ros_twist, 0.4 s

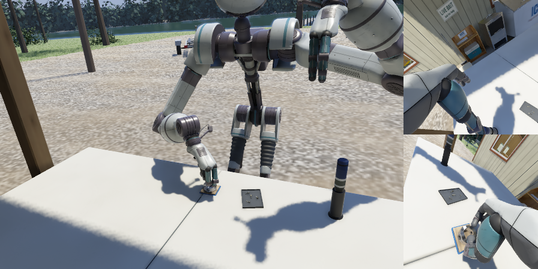R 575 -7 35, -2 0 -100, 65 76 -1, 13, tips 24 35 133, 26 82 135, 9 54 93. L 591 377 507, 0 0 -100, -100 0 0, 119, tips 21 14 152, 30 -130 154, 6 -130 154. Base. Camera 1448 437 675, -81 -43 -39, -43 90 -8

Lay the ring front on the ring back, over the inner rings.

right_twist: {linear: {x: -0.006, y: 0.005, z: -0.023}, angular: {x: -0.01, y: -0.02, z: -0.03}}
right_gripper: {position: 0.013}
right_thumb: {thumb_x: 0.000, thumb_y: 0.000, thumb_z: 0.000}
right_index: {index_x: 0.000, index_y: 0.000, index_z: 0.000}
right_middle: {middle_x: 0.000, middle_y: 0.000, middle_z: 0.000}
left_twist: {linear: {x: 0.000, y: 0.000, z: 0.000}, angular: {x: 0.00, y: 0.00, z: 0.00}}
left_gripper: {position: 0.119}
left_thumb: {thumb_x: 0.000, thumb_y: 0.000, thumb_z: 0.000}
left_index: {index_x: 0.000, index_y: 0.000, index_z: 0.000}
left_middle: {middle_x: 0.000, middle_y: 0.000, middle_z: 0.000}
cmd_vel: {linear: {x: 0.000, y: 0.000}, angular: {z: 0.000}}
